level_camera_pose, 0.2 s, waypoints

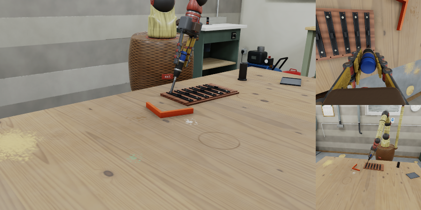R 100 241 1311, -25 94 -25, -76 -35 -55, 31. Base. Camera 389, 0 32 95, 100 -2 0
R525560578475594475424465445031 B500500500

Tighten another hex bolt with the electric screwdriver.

R526559579474593475425465445000
